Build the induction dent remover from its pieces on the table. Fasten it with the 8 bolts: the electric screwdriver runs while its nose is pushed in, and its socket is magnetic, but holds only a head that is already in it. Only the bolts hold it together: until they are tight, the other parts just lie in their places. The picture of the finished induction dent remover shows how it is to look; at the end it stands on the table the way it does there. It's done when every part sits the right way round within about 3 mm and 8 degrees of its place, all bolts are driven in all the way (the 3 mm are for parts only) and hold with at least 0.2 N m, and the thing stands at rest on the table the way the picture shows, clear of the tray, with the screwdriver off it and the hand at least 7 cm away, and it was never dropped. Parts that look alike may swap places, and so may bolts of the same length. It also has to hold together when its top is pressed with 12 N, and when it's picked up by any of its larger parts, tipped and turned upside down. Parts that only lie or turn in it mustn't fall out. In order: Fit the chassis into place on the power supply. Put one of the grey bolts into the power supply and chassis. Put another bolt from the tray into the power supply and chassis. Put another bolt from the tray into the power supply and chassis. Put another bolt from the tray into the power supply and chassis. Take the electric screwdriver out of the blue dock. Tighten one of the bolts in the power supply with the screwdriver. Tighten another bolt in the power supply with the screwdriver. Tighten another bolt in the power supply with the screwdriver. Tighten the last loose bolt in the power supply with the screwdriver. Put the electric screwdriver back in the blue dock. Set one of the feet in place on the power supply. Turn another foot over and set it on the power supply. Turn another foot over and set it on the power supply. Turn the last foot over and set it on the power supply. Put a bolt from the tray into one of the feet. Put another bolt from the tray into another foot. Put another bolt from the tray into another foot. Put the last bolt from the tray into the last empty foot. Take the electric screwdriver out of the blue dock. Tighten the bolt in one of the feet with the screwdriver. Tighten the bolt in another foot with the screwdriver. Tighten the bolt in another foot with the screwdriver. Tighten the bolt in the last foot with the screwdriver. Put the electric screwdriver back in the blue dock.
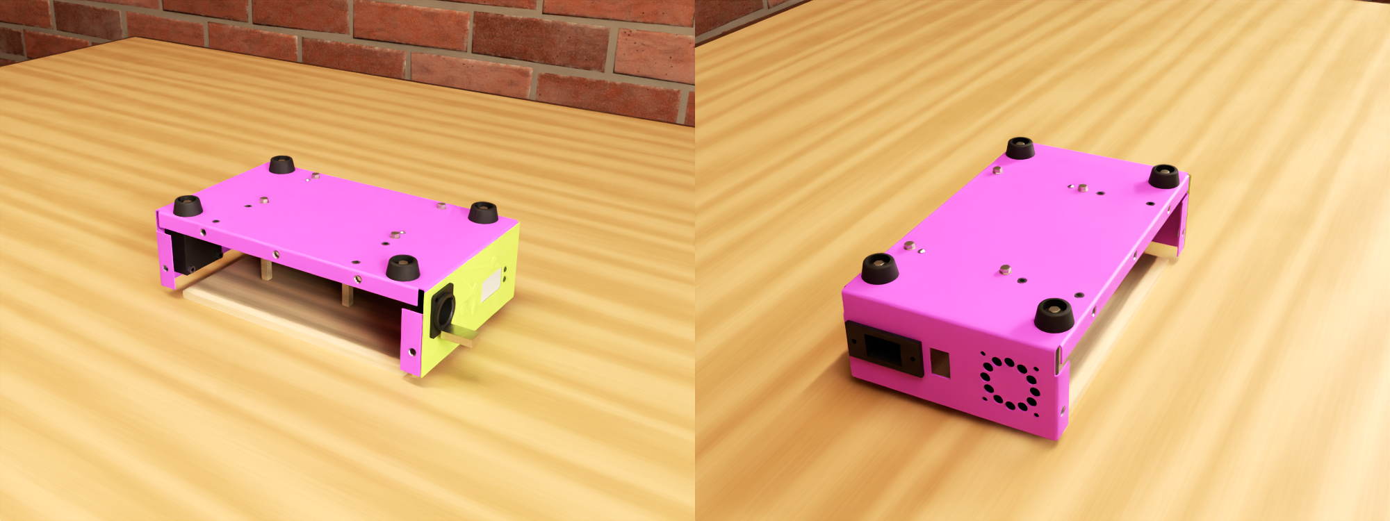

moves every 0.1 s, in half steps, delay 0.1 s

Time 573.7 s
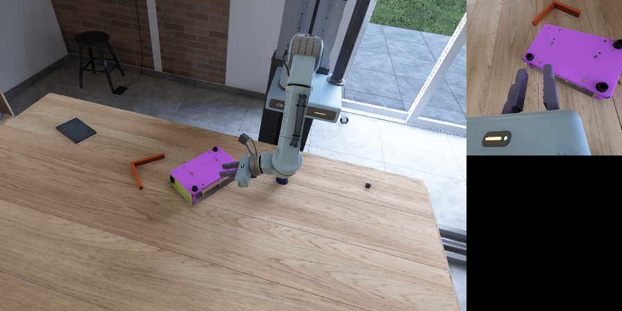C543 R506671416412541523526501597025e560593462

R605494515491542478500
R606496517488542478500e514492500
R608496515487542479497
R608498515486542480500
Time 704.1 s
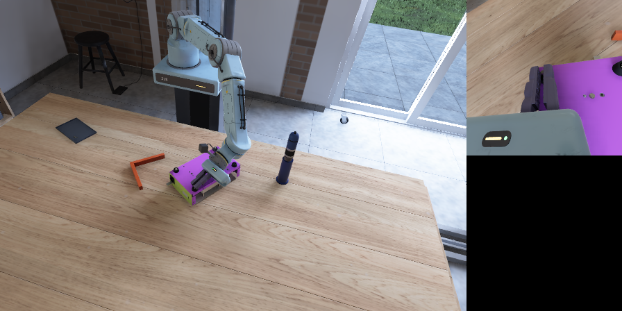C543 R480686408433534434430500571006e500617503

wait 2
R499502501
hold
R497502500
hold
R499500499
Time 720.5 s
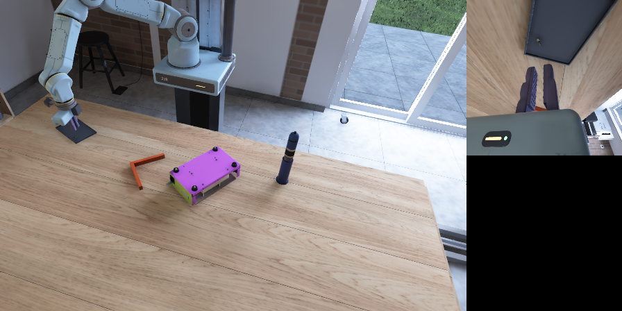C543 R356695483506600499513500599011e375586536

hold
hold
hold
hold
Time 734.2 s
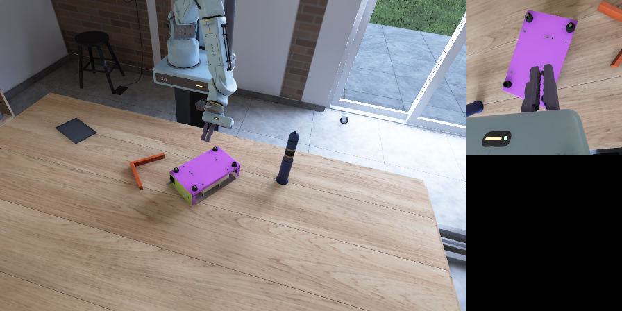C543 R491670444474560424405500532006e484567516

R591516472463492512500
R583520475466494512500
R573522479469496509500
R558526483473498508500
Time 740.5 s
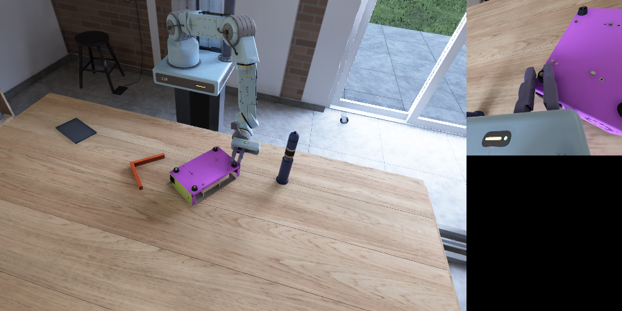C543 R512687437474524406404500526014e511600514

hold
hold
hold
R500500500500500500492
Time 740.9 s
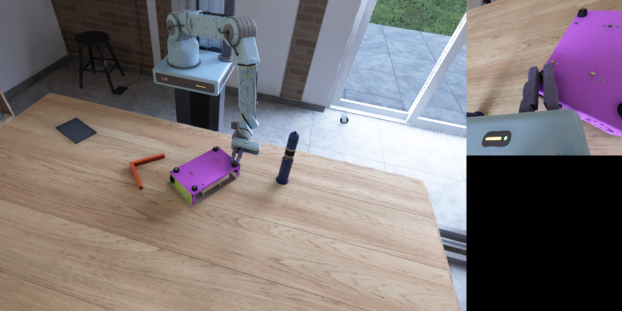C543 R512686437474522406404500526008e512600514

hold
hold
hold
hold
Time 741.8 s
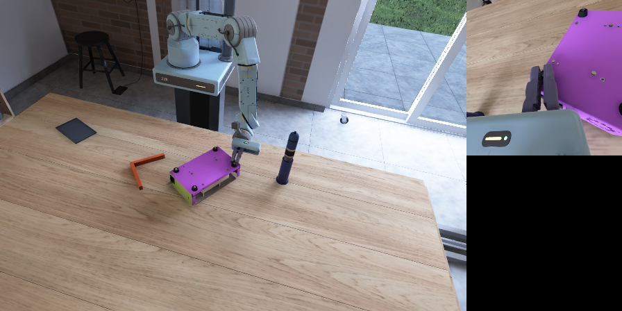C543 R513687437474522406404500526005e512600514

hold
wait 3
R499504499
hold
R500502497
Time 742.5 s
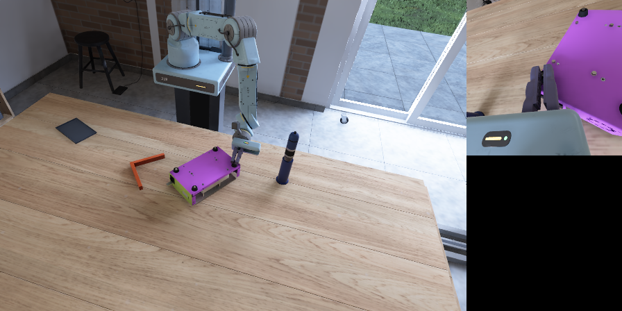C543 R513687437474522406404500526005e512600514

R501502499
hold
R501502501
hold
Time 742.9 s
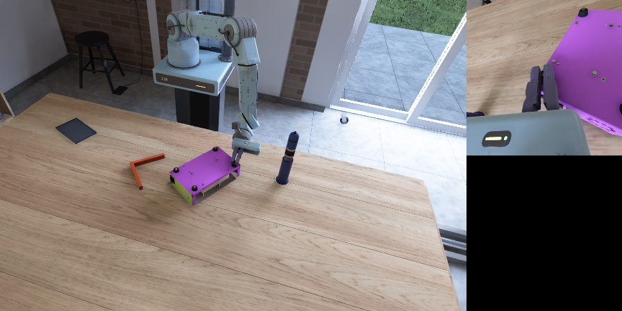C543 R513687437474522406404500526005e512600514

R500502503
R499502504
hold
R500500500500500500500
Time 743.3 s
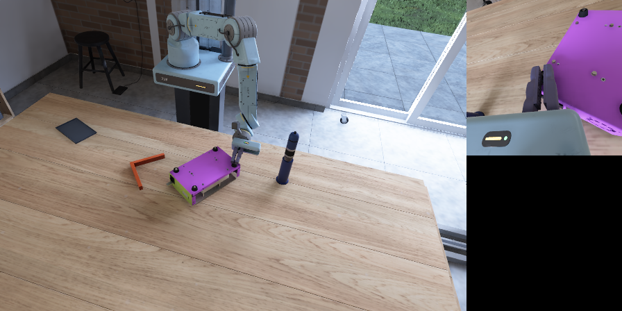C543 R513687437475522406403500526004e512600514

R500502503
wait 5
R500502503503500500500
hold
hold
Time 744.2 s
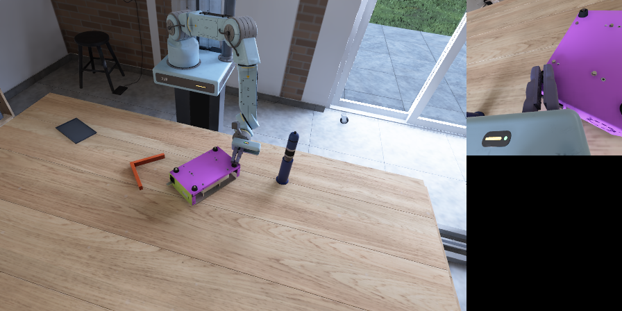C543 R513687437475522406403500526004e512600514

R499502501
R499502501501500501514
hold
R500500503501502499505
hold
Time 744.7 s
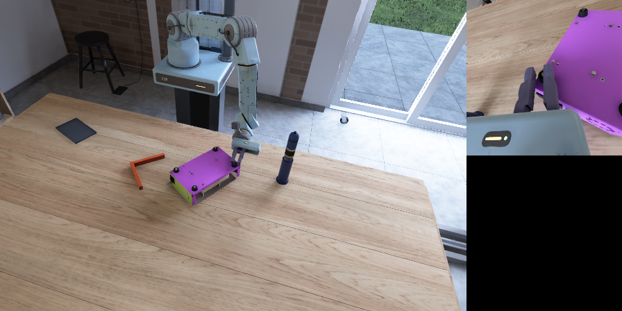C543 R513687437474522406404500526019e512600514

R499496499500500500500
R499488499
R500482500
R500486500
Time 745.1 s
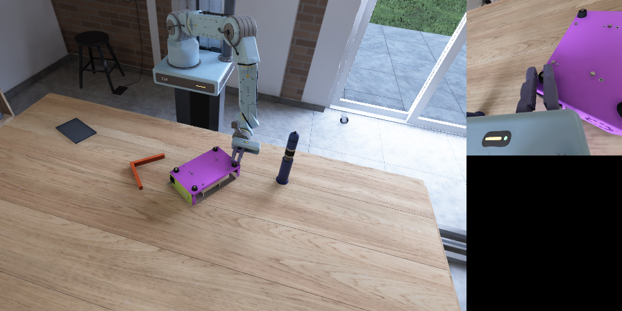C543 R513685437474522406404500527011e512598515

hold
hold
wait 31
R500492500
R500480500
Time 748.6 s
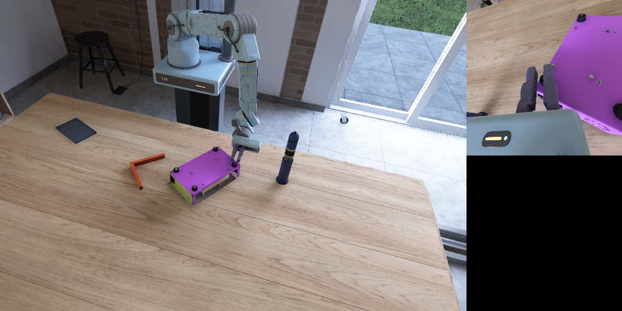C543 R513684437474522406404500527011e511598515

R500466500
R500452500
R500438500
R501424501
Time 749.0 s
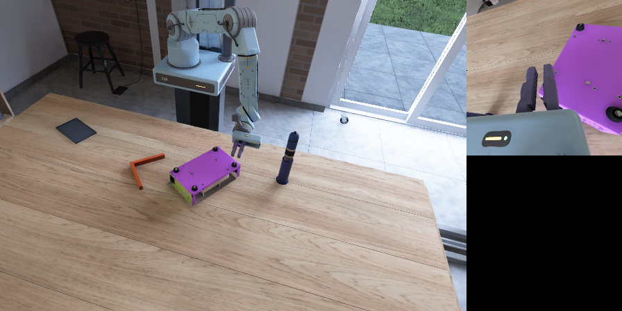C543 R513675437474522406404500526011e510589518

R500414500
R500406500
R499400499e467424529
R500400500
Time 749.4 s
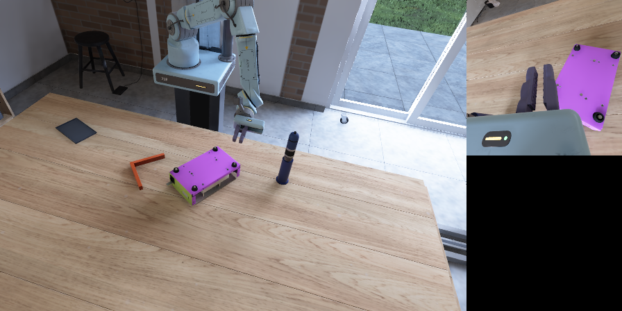C543 R513658437474522406404500526011e506577522

R499398499
R501398501
R500404500
R500412500
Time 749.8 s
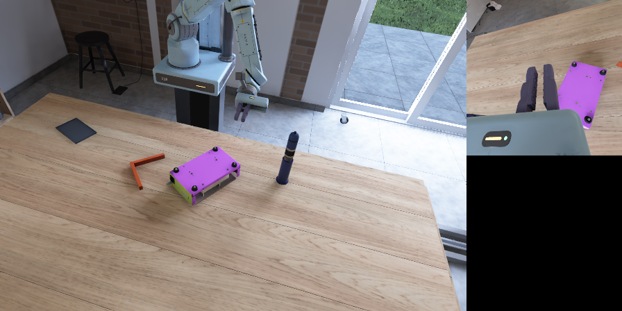C543 R513634438474522406404500527011e497559532

R500428500
R500446500
R500466500
R500486500
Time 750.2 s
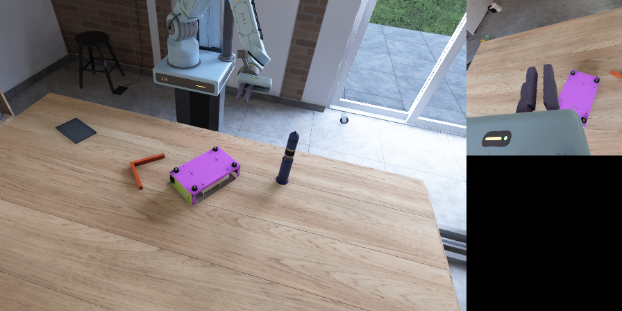C543 R512619438474522406404500527011e494552537

hold
hold
hold
hold
B500507500
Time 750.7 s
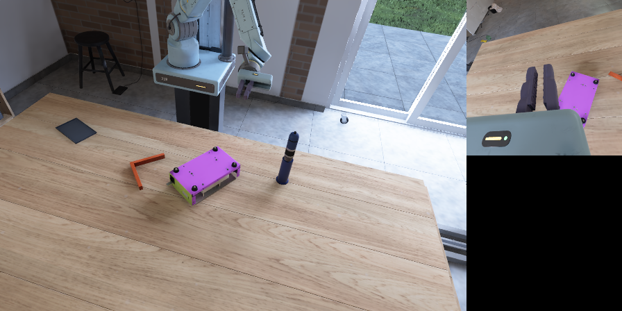C543 R512618438474522406404500527011e494552537

B500520500
B500536500
B500547500
B500549500
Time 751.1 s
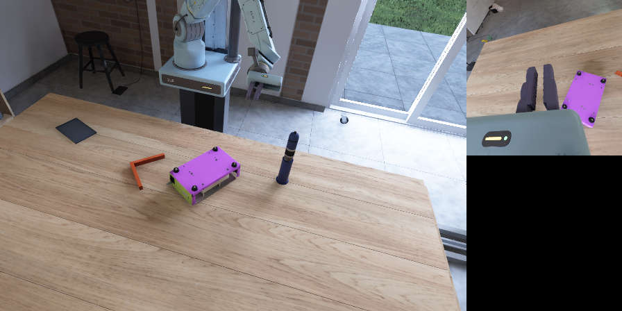C543 R523618435474522406404500527011e501552535

B501543500
B501532500
B500516500
hold
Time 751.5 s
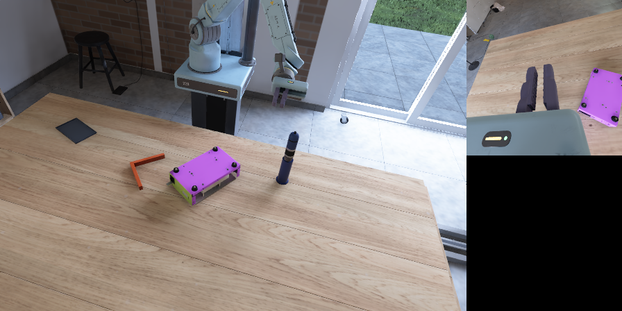C543 R540619430474522406404500527011e519552530

hold
hold
R503500500
hold
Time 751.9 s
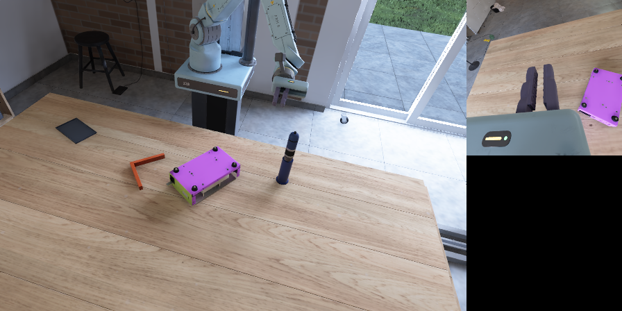C543 R539618430474522406404500527011e520552529

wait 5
R500498500
R501488501504502499500
R503480503511504497500
R506482506520508494500
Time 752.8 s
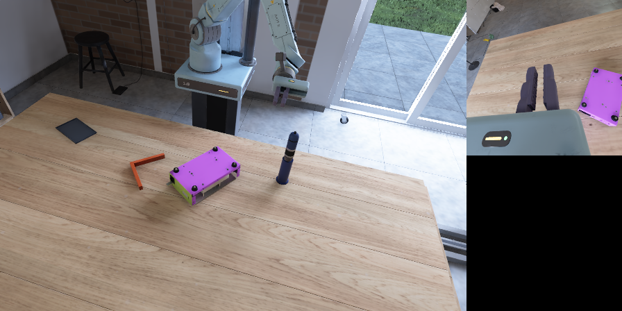C543 R539617430473524407404500528011e519551530

R511488505525512491500
R514494508531514488500
R517500511537514485533
R519506512542518482500
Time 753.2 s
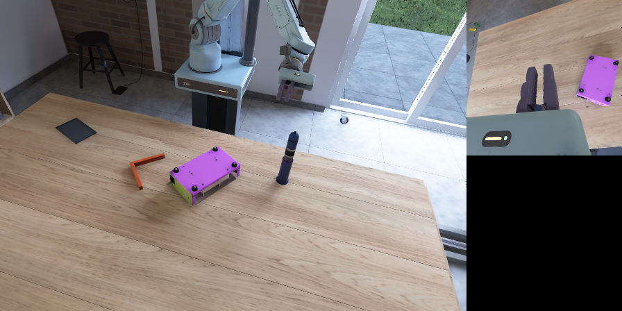C543 R542615432468545416407500536011e516549530

R521512515546520481500
R524518515546518478500
R524520515545518474500
R524524515545520474500
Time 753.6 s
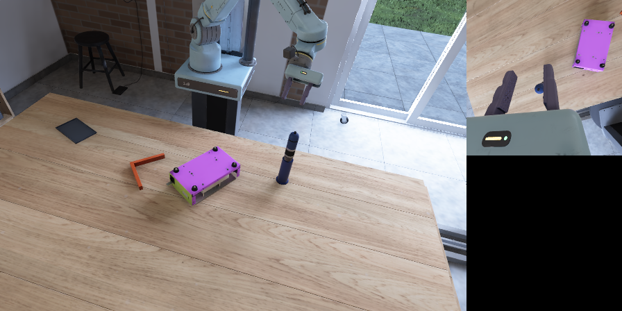C543 R547617435467574441413500549044e514553523

R526528517543520472500
R526534517542520471500
R523536514539518471500
R521542512534516474500
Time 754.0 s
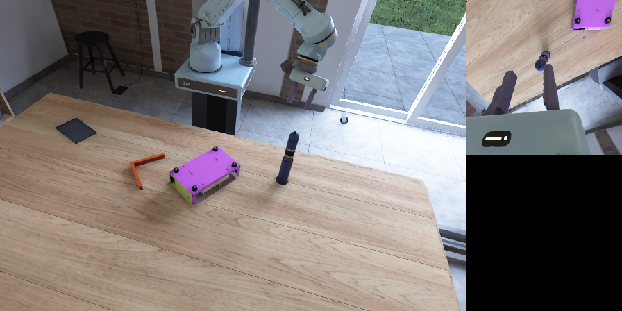C543 R552623438477592469420500560044e513559516

R520546514529516475500
R519550512524514478500
R513550507518512481500
R510546504513508487500
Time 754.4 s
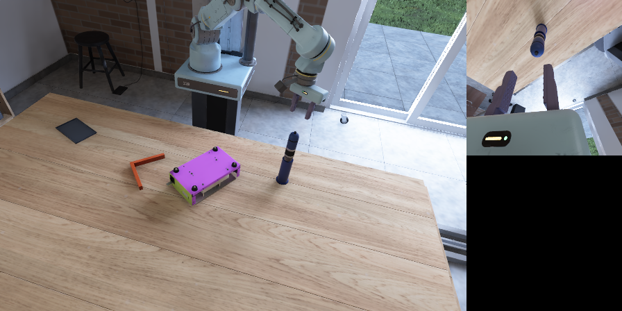C543 R557634441494600494428500569044e510569507

R506540503507504493500
R503530500503502497500
R501520501501500499500
R500510500
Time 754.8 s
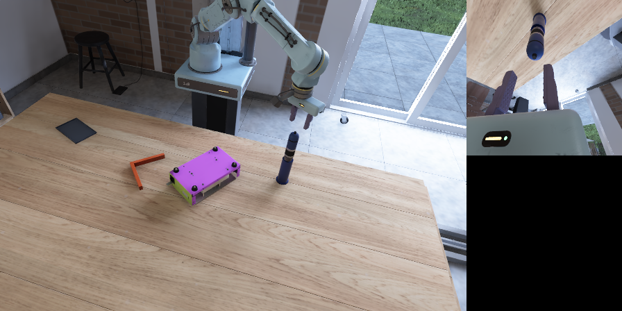C543 R558641442499600499430500572044e509571505

hold
hold
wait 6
R500506500
R500518500
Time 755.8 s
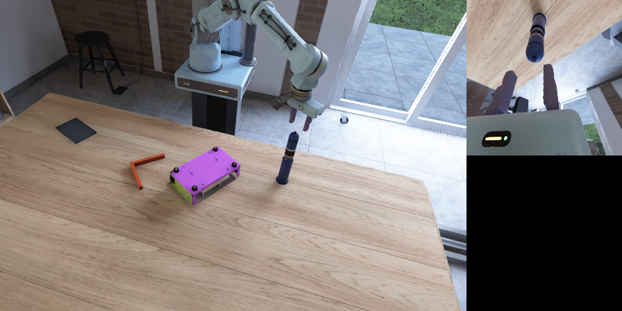C543 R558642442500600499430500571044e509572504

R500532500
R500546500
R500552500
R500552500
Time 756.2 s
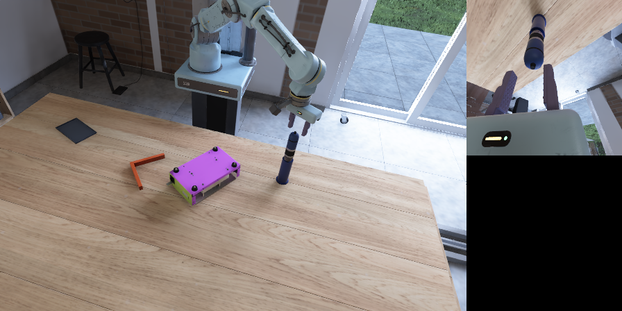C543 R558650442499600499430500571044e509575502

R500548500
R499542499
R499534499
R499526501
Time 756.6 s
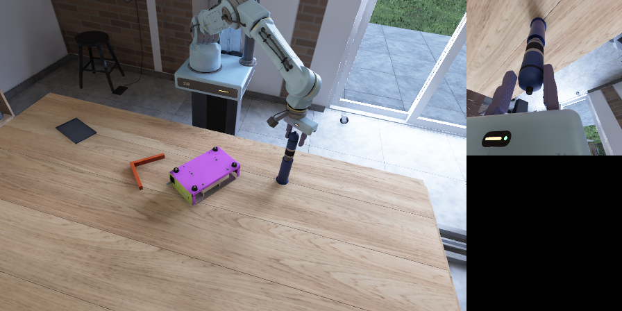C543 R557660441499600499430500571044e510579500

R501516501
hold
hold
R500500500
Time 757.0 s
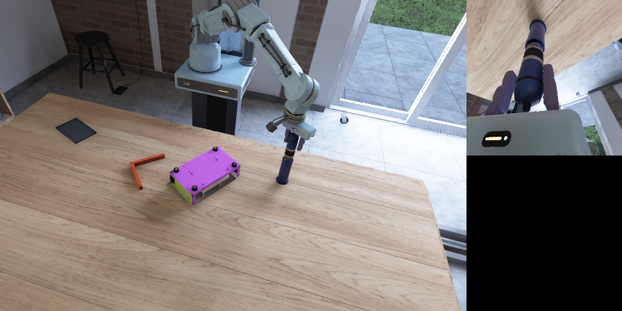C543 R558663442499600499430500571044e510580500

hold
R500500500500500500460
R500500500500500500460
R500500500500500500460
hold
